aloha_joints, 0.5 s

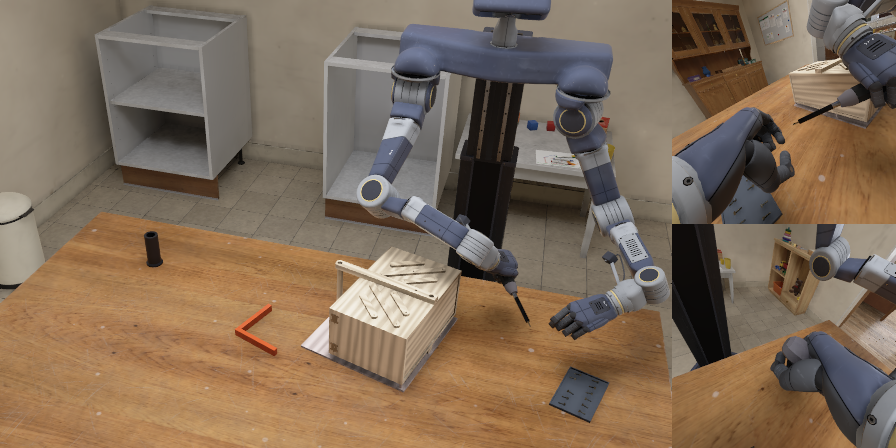R joints 4 49 -75 67 93 -89 -64, 295 68 123, -34 -17 -92, -60 80 8, 0, tips 35 63 103, 20 37 68, 5 36 68, -9 33 64, -22 31 61. L joints 75 29 -63 72 88 -81 -60, 449 237 116, -7 -54 -84, -72 61 -34, 4, tips 17 -33 106, 18 -61 108, 6 -43 74, -10 -41 66, -21 -39 59. Torso joints 652. Base. Camera 1864 80 1230, -81 -23 -53, -28 96 2
[1.302, 0.513, -1.101, 1.255, 1.542, -1.413, -1.046, 0.04, 0.017, -0.033, 0.106, 0.018, -0.061, 0.108, 0.006, -0.043, 0.074, -0.010, -0.041, 0.066, -0.021, -0.039, 0.059, 0.067, 0.852, -1.306, 1.164, 1.616, -1.549, -1.116, 0.00, 0.035, 0.063, 0.103, 0.020, 0.037, 0.068, 0.005, 0.036, 0.068, -0.009, 0.033, 0.064, -0.022, 0.031, 0.061, 0.652, 0.000, 0.000, 0.000]

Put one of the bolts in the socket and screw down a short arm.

[1.187, 0.645, -1.173, 1.227, 1.461, -1.388, -0.897, 0.04, 0.017, -0.033, 0.106, 0.018, -0.061, 0.108, 0.006, -0.043, 0.074, -0.010, -0.041, 0.066, -0.021, -0.039, 0.059, 0.187, 0.931, -1.159, 1.229, 1.787, -1.576, -0.656, 0.00, 0.034, 0.064, 0.102, 0.021, 0.044, 0.059, 0.005, 0.044, 0.059, -0.010, 0.043, 0.052, -0.022, 0.042, 0.046, 0.652, 0.000, 0.000, 0.000]
